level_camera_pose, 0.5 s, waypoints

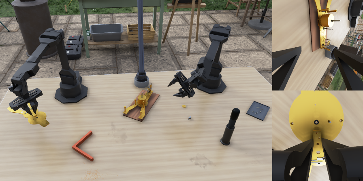R -516 778 844, 2 100 4, -62 4 -78, 13. L 208 777 1035, -62 69 38, -58 -73 37, 59. Camera 918, 0 60 80, 100 0 0
R371695461502600504438504422013 L552694509438569538442427537059

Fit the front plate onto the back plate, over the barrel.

R397689452501600503466503406003 L548694508425553539438423485064
